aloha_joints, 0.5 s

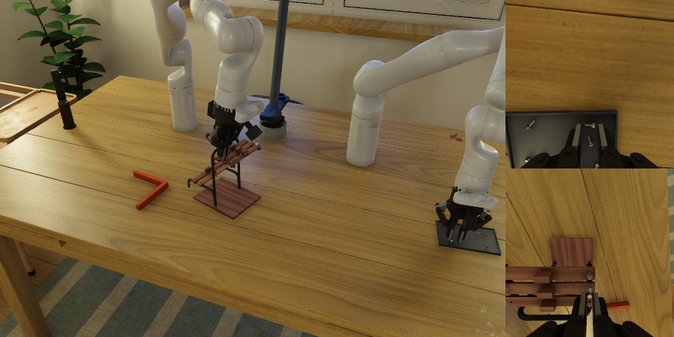R joints 32 47 -29 57 25 91 16, 476 28 218, -6 -19 -98, 95 -30 0, 6. L joints 96 -58 117 111 64 56 -17, 374 625 39, 1 0 -100, 10 -100 0, 17. Camera 1344 449 814, -77 -30 -57, -36 93 -1
[1.682, -1.006, 2.050, 1.934, 1.125, 0.980, -0.295, 0.20, 0.553, 0.828, -0.504, 0.998, 0.428, 1.588, 0.287, 0.07]

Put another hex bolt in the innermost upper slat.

[1.694, -1.031, 2.064, 1.932, 1.152, 0.972, -0.280, 0.20, 0.552, 0.826, -0.504, 0.998, 0.428, 1.587, 0.287, 0.00]
